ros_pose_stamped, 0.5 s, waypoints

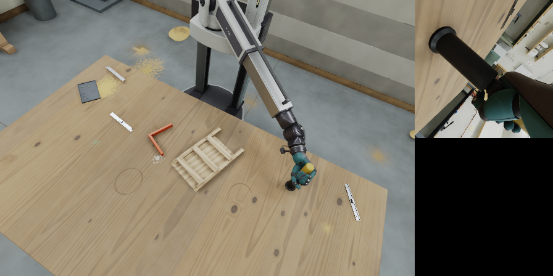R 648 706 125, 99 -6 -9, 4 99 -17, 0, tips 36 64 102, 19 32 75, 5 29 74, -8 26 70, -21 28 69. Base. Camera 1123 495 943, -50 -21 -84, -49 87 7
pose: {position: {x: 0.6483, y: 0.7058, z: 0.1253}, orientation: {x: -0.041, y: 0.738, z: -0.075, w: 0.670}}
gripper: {position: 0.0000}
thumb: {thumb_x: 0.0360, thumb_y: 0.0644, thumb_z: 0.1023}
index: {index_x: 0.0190, index_y: 0.0317, index_z: 0.0745}
middle: {middle_x: 0.0053, middle_y: 0.0293, middle_z: 0.0744}
ring: {ring_x: -0.0081, ring_y: 0.0263, ring_z: 0.0702}
little: {little_x: -0.0206, little_y: 0.0282, little_z: 0.0691}
base: {forward: 0.0000, left: 0.0000, turn_left: 0.000}

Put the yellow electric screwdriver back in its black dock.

pose: {position: {x: 0.6485, y: 0.7059, z: 0.1251}, orientation: {x: -0.039, y: 0.741, z: -0.076, w: 0.666}}
gripper: {position: 0.0841}
thumb: {thumb_x: 0.0187, thumb_y: -0.0024, thumb_z: 0.1235}
index: {index_x: 0.0214, index_y: 0.1021, index_z: 0.1194}
middle: {middle_x: 0.0040, middle_y: 0.0988, middle_z: 0.1236}
ring: {ring_x: -0.0130, ring_y: 0.0959, ring_z: 0.1225}
little: {little_x: -0.0292, little_y: 0.0908, little_z: 0.1031}
base: {forward: 0.0001, left: 0.0003, turn_left: 0.000}
